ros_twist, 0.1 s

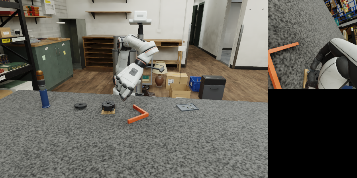R 611 123 92, -24 -35 -90, 93 -36 -11, 1, tips 25 50 155, 26 79 157, 9 64 89, -15 61 79, -31 59 72. Base. Camera 1468 259 487, -93 -9 -36, -10 99 1

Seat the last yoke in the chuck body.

twist: {linear: {x: -0.008, y: -0.218, z: -0.015}, angular: {x: -0.43, y: 0.13, z: -0.34}}
gripper: {position: 0.000}
thumb: {thumb_x: 0.000, thumb_y: 0.000, thumb_z: 0.000}
index: {index_x: 0.000, index_y: 0.000, index_z: 0.000}
middle: {middle_x: 0.000, middle_y: 0.000, middle_z: 0.000}
ring: {ring_x: 0.000, ring_y: 0.000, ring_z: 0.000}
little: {little_x: 0.000, little_y: 0.000, little_z: 0.000}
cmd_vel: {linear: {x: 0.000, y: 0.000}, angular: {z: 0.00}}
